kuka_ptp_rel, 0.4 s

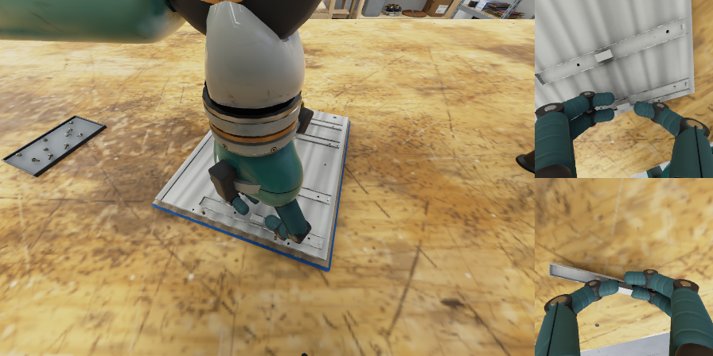R joints 77 107 -124 124 -114 34 -32, 204 -473 9, 1 0 -100, -29 -96 0, 9, tips 0 -15 129, 12 8 129, -12 15 131. L joints 66 28 -77 116 -118 92 -32, 280 11 29, -2 1 -100, -66 -75 1, 23, tips 0 21 130, 12 -19 130, -12 -19 130. Torso joints 479. Base. Head 0 55. Camera 180 0 262, 57 0 -82, 0 -100 0

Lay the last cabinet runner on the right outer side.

R: PTP_REL {A1 0.24, A2 0.58, A3 0.24, A4 0.30, A5 0.58, A6 0.47, A7 -0.69}
R: GRIP(0.0)
R: SET_middle({middle_x 0.0, middle_y -1.4, middle_z 0.0})
L: PTP_REL {A1 0.13, A2 -0.13, A3 0.09, A4 -0.03, A5 0.13, A6 0.11, A7 0.08}
L: GRIP(23.0)
